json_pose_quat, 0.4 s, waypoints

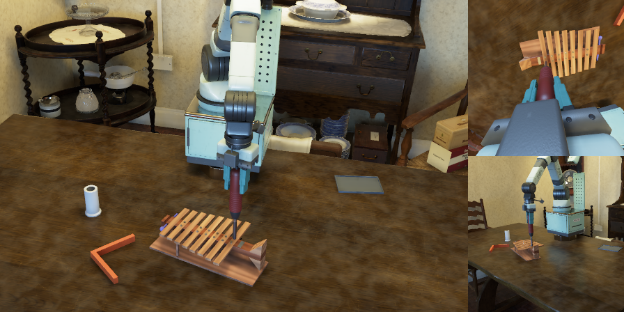R 453 114 235, 3 0 -100, -25 -97 -1, 32. Camera 1684 339 1072, -84 -16 -51, -21 98 4
{"arm": {"position": [0.453, 0.114, 0.235], "rotation": [0.003, -0.992, 0.125, -0.014], "gripper": 0.032}}

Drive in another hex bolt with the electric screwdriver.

{"arm": {"position": [0.452, 0.114, 0.231], "rotation": [0.002, -0.992, 0.125, -0.014], "gripper": 0.000}}
